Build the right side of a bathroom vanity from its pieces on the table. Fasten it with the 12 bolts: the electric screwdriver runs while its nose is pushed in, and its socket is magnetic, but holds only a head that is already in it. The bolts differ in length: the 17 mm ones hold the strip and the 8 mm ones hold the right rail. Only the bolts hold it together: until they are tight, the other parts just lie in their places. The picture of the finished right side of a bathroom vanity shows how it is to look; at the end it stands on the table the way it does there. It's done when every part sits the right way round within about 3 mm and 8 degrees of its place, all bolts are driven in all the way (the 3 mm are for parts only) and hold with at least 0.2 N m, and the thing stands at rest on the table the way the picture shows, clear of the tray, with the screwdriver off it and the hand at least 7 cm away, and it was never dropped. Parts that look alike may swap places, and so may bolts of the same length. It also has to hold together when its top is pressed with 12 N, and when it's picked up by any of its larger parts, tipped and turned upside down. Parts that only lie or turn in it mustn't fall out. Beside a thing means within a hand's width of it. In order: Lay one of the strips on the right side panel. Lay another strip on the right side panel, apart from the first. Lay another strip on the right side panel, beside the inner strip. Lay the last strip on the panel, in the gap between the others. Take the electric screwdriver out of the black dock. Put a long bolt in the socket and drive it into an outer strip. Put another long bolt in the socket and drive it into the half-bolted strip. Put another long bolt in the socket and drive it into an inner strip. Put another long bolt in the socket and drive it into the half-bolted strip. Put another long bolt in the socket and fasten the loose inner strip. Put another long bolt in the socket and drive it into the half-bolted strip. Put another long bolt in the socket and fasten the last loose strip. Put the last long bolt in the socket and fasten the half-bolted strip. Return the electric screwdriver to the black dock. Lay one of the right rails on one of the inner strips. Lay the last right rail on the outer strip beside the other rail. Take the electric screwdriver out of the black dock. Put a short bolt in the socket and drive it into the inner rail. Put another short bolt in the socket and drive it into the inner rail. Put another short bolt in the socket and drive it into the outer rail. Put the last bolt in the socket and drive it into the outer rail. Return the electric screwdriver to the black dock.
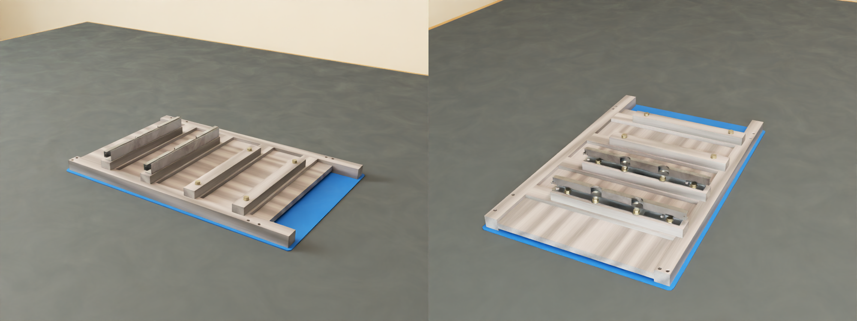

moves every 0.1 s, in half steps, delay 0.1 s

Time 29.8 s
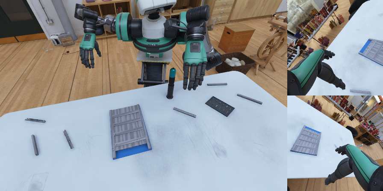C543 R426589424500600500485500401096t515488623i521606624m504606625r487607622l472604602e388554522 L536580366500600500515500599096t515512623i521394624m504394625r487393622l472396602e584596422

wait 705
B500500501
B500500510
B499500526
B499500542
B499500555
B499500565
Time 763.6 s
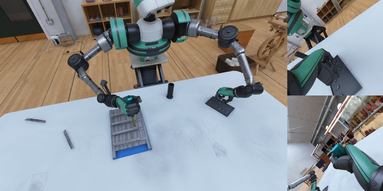C543 R492608360598494516515482403000t536565602i520536571m506534571r491529568l480528567e390603440 L614660405494600503548506413000t517464606i518443608m506456574r490460566l479461560e613578453

hold
hold
hold
Rl498511481
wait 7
Rl499511481
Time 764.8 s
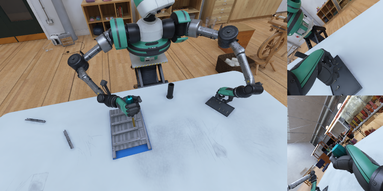C543 R492608360598494516515482403000t536565602i520536571m506534571r491529568l480528567e390603440 L614660405494600503548506413000t517464606i518443608m506456574r490460566l479461560e613578453

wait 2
R499500501
R499504501
R499506501t498507496
R500506503i501510484
R501504501
R501504501
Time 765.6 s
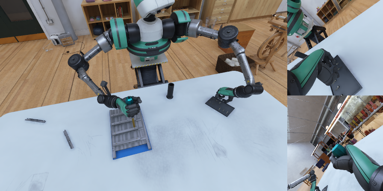C543 R492610360598494516515482403000t536565602i520536571m506534571r491529568l480528567e390604440 L614660405494600503548506413000t517464606i518443608m506456574r490460566l479461560e613578453

R500504500
R499508501
R499508501
R500508503
R501508501
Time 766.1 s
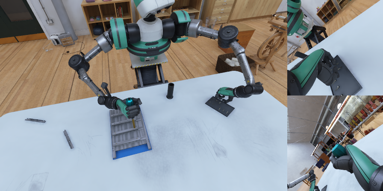C543 R492612360598494516515482403000t536565602i519536571m506534571r491529568l480528567e391605440 L614660405494600503548506413000t517464606i518443608m506456574r490460566l479461560e613578453

R501508501l498511481
Ri502509483
R500498500
hold
hold
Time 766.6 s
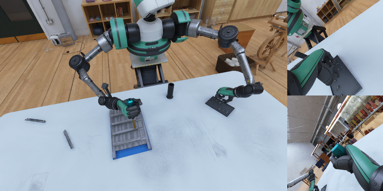C543 R493613360599494516515482403000t536565602i520536571m506534571r491529568l479528567e391606440 L614660405494600503548506413000t517464606i518443608m506456574r490460566l479461560e613578453

hold
hold
Rl499511481
hold
hold
Rt497506496
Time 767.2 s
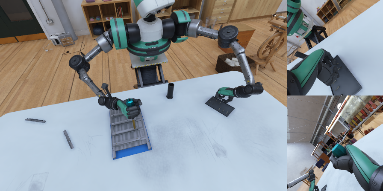C543 R493613360599494516515483403000t536565602i520536571m506534571r491529568l480528567e391606440 L614660405494600503548506413000t517464606i518443608m506456574r490460566l479461560e613578452

hold
hold
hold
hold
hold
hold
Rt498506497
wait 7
Rr499511483
hold
hold
Rt498506496l498511481
hold
hold
hold
hold
R499498501
R499502501
R499508501
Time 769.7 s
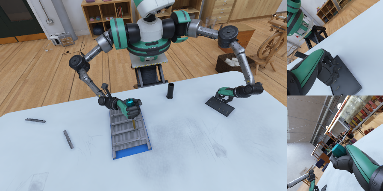C543 R492613360599494516515483403000t536565602i520536571m506534571r491529568l480528567e391606440 L614660405494600503548506413000t517464606i518443608m506456574r490460566l479461560e613578453

R500512500
R500512500r498511484
R501510499l499511480
R501510499
R501510499
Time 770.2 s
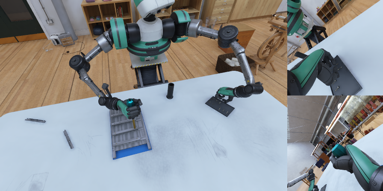C543 R493614361599495516515482403000t536565602i520536571m506534571r491529568l480528567e391606440 L614660405494600503548506413000t517464606i518443608m506456574r490460566l479461560e613578452

hold
R500508500
hold
hold
hold
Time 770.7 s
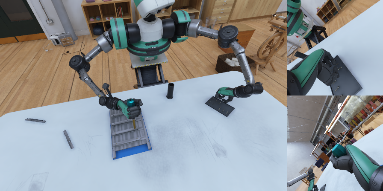C543 R493614361599496516515482403000t536565602i520536571m506534571r491529568l480528567e391606440 L614660405494600503548506413000t517464606i518443608m506456574r490460566l479461560e613578452

hold
R499510499l498511481
hold
Rm499511485
R499510499
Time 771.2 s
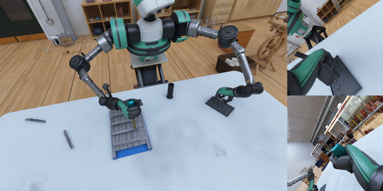C543 R493614361599496516515482403000t536565602i520536571m506534571r491529568l480528567e391606440 L614660405494600503548506413000t517464606i518443608m506456574r490460566l479461560e613578452

hold
R499512499
Rt497506497
hold
hold
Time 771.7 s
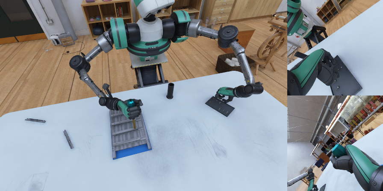C543 R493615361599496516515482403000t536565602i520536571m505534571r491529568l480528567e391606440 L614660405494600503548506413000t517464606i518443608m506456574r490460566l479461560e613578453

hold
R499510499
R499512499
hold
hold
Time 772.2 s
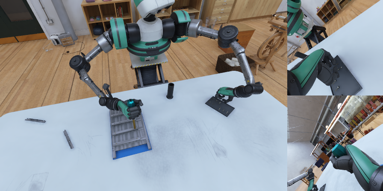C543 R493615361599496516515482403000t536565602i520536571m505534571r491529568l480528567e392606440 L614660405494600503548506413000t517464606i518443608m506456574r490460566l479461560e613578452

hold
Rm500511484r499511483
Rt498506496
R499512499
hold
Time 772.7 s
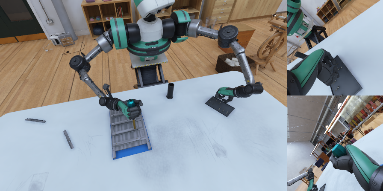C543 R493615361599496516515482403000t536565602i520536571m505534571r491529568l480528567e392606440 L614660405494600503548506413000t517464606i518443608m506456574r490460566l479461560e613578452

hold
Rl499511480
hold
hold
R499512499m500511485
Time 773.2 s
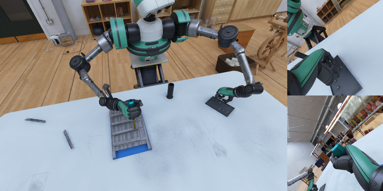C543 R493615361599496516515482403000t536565602i520536571m505534571r491529568l480528567e392607440 L614660405494600503548506413000t517464606i518443608m506456574r490460566l479461560e613578453

hold
hold
hold
L500510497
R499512499l498511481 L500522497501500501500
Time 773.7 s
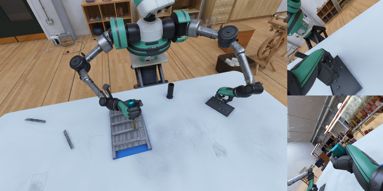C543 R493615361599496516515482403000t536565602i520536571m506534571r491529568l480528567e392607440 L614660405494600503548506413000t517464606i518443608m506456574r490460566l479461560e613578453

L500528497
Rr498511484 L500524497
L499520499
L500514500
L500510500
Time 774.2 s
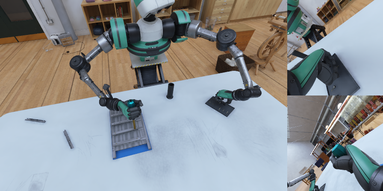C543 R493616361599496516515482403000t536565602i520536571m506534571r491529568l480528567e392607440 L614666405493600504548507413000t517464606i518443608m506456574r490460566l479461560e611582450

Rl499511481
R499512499
hold
hold
R500512497
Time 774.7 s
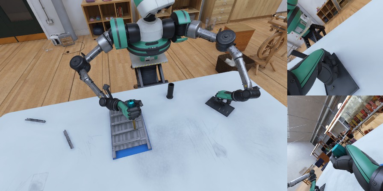C543 R493616361599496516515482403000t536565602i520536571m506534571r491529568l480528567e392607440 L614667405493600504548506413000t517464606i518443608m506456574r490460566l479461560e610583450

Rr499511484
Rt497506497 L500502500
hold
L501504499
Rl498511481 L500504497
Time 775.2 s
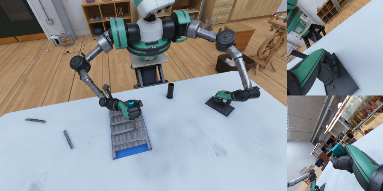C543 R493616361598496517516482403000t536565602i520536571m506534571r491529568l480528567e392607440 L614667405493600504548506413000t517464606i518443608m506456574r490460566l479461560e610583450

Rm499511485 L499504499
L499504499t500496500i500505500
L500504500
L500504500t500496500i501505500
L500506500t500496500i500503500
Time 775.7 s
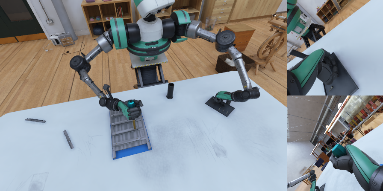C543 R493616361599496516515482403000t536565602i520536571m505534571r491529568l480528567e392607440 L614668405493600504548506413000t517461606i519446608m506456574r490460566l479461560e610584450

R499512499r498511484 Lt500500499i500501499l500500499
Lt501498498i501503498m500500497r500500498l501499498
Rt498506496 L501504499r500500497l501500497
Lt501497499m500500497l501500497
Lm500500497r500500497l500500497
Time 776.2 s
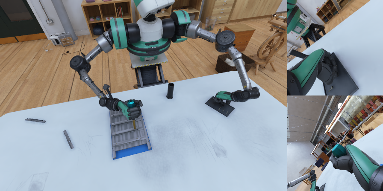C543 R493616361599496517515481403000t536565602i520536571m505534571r491529568l480528567e392607440 L614668405493600504548506413000t518460605i519447607m506456573r490460565l479461559e610584450

Li500503499m500500497r500500497
Rm500511485 Lm500500497l500500498
Lm500500497r500500497l500499498
Lm500500497
Lm500500497r500499498l500499498e508532515
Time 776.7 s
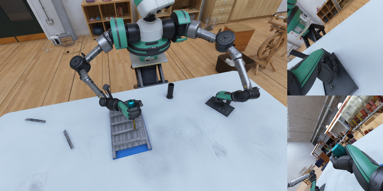C543 R493616361599496516515482403000t536565602i520536571m505534571r491529568l480528567e392607440 L614668405493600504548506413000t518460606i519447607m506456568r490460560l479461554e610584450

Lm500499498
Ll500499499
Lr499499499
L499504499
Lr499499499
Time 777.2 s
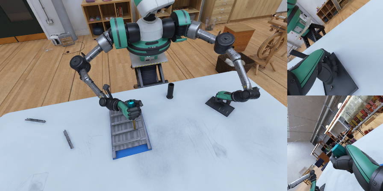C543 R493616361599496516515481403000t536565602i520536571m506534571r491529568l480528567e392607440 L614668405493600504548506413000t518460606i519447608m507455565r490459558l478459552e611588452

hold
Rr499511484
hold
hold
hold
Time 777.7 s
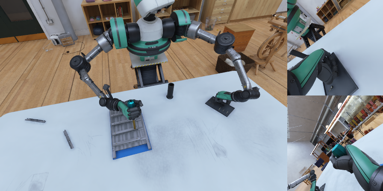C543 R493616361599496516515482403000t536565602i520536571m506534571r491529568l480528567e392607440 L614668405494600504548506413000t518460606i519447607m507455565r490458558l478459552e611588452

Lt500498499
hold
hold
hold
hold
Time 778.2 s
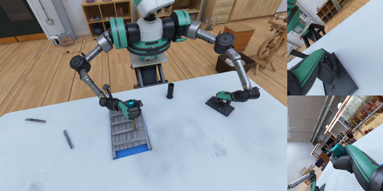C543 R493616361599496516515482403000t536565602i520536571m506534571r491529568l480528567e392607440 L614668405494600504548506413000t518460606i519447607m507455565r489458558l478459552e611588452

Rt497506497
Rr498511484
hold
Rl499511482
hold
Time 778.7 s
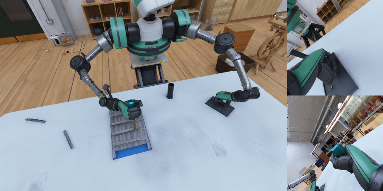C543 R493616361599496516515482403000t536565602i520536571m506534571r491529568l480528567e392607440 L614668405494600504548506413000t518460606i519447607m507455565r490458558l478459552e611588452

hold
hold
hold
hold
hold
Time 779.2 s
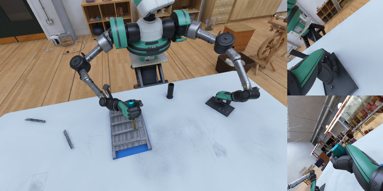C543 R493616361599496516515482403000t536565602i520536571m506534571r491529568l480528567e392607440 L614668405494600504548506413000t518460606i519447607m507455565r490458558l478459552e611588452

hold
Rt498506496
hold
hold
Rl498511481
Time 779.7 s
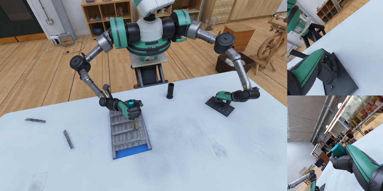C543 R493616361599496516515482403000t536565602i520536571m506534571r491529568l480528567e392607440 L614668405494600504548506413000t518460606i519447607m507455565r490458558l478459552e611588452

hold
hold
hold
hold
hold
Rr499511484
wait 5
Li500504498
Ri501509483
hold
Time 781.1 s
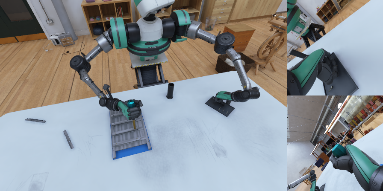C543 R493616361599496516515482403000t536565602i520536571m506534571r491529568l480528567e392607440 L614668405494600504548506413000t518460606i519447607m507455565r490458558l478459552e611588452

hold
Rr498511484
Rt497506497
hold
L500500500
R497506497 L500488500t500498500i501503499
R496500499 L501474501499500499500
R494494497 L501462501m500501501r500500501
R494490497 L494456500499502501500l501500501
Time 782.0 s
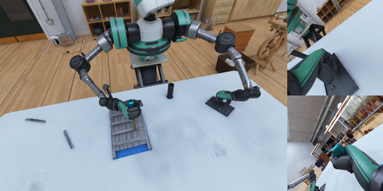C543 R493615361599496516515482403000t536565602i519536571m506534571r491529568l480528567e392606440 L614666405494600503548506413000t518460606i519448608m507455565r490458558l478459552e613586453

R494484497 L484454496496508507500t500499499
R499472499 L471458493495514512500m500500501
R501458501t498506496 L457472490492520517500r500500501
R509456511496498499500i502509483r499511484 L446486491491526522500t500498499l500501501
R517466535490492493500 L442492489492528523500
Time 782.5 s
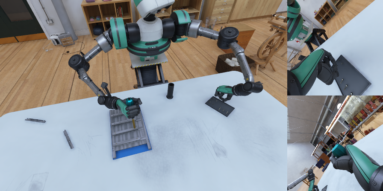C543 R492610360598494516515482403000t536565602i519536571m505534571r491529568l480528567e391604440 L608656404487599500540505408000t518461606i520448608m507456566r490458559l479459553e615581456

R528482558484488488500 L441494487492528523500
R532494574478484482500 L443494488491528524500
R535500579475482483500 L444492489490528523500
R536500582474482481500 L443490488491528522500
R536500585474482481500 L443490485491528522500e487496482
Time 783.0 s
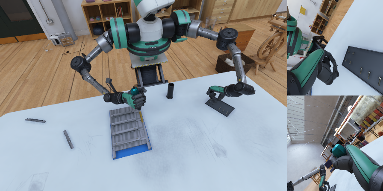C543 R499605375595486528522466409000t536565602i520536571m505534571r491529568l480528567e392609442 L593654400466594498514503401000t518461606i520448608m507456566r490458560l479460554e613582453

R534502584477482481500 L441492487490528523500
R536502582477480481500 L441494487490528523500m500500501
R538500582474480481500 L443494485490528523500
R540502583474482481500 L441496487491526522500
R539498585474482481500 L441496487491526522500
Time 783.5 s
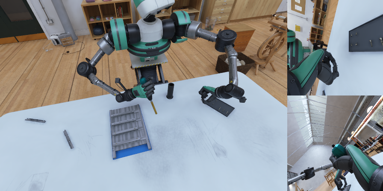C543 R507606395587478545527445421000t536565602i520536571m505534571r491529568l480528567e398620443 L578652397450587501491496400000t518461606i520448608m507456567r490458560l479460554e609582449

R537496584475482483500 L441494487490528523500
R540498581475482483500 L443492488490528523500
R541498579474482481500 L444494489491526522500
R541498579474480481500 L444494489491526522500
R542502572477482484500 L447490492491522519500
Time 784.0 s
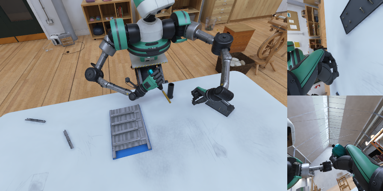C543 R518605419573476564526423442000t536565602i520536571m505534571r491529568l480528567e408629442 L561650394434574509467482407000t518461606i520448608m507456567r490458560l479460554e603585443

R544512549481486488500 L458484502493514510500
R543522524486492492500 L473484508
R538526500491496497500 L488490508
R528520490 L497496503501500501500
R512510492
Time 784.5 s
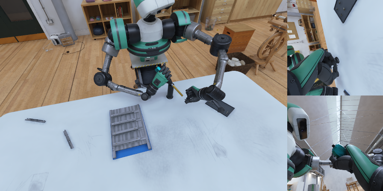C543 R529610430563478575522413456000t536565602i520536571m505534571r491529568l480528567e421636439 L551647394429569514459475412000t518461606i520448608m507456567r490458560l479460554e601585441

L500500500
L499498501
R500498500497500500500
hold
hold
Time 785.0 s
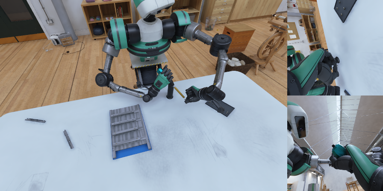C543 R530611429563478575523413456000t536565602i520536571m505534571r491529568l480528567e423636438 L551646394428568514459475412000t518461606i520448608m507456567r490458560l479460554e601585441

hold
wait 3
Ri502509483 Lt501498499
hold
hold
hold
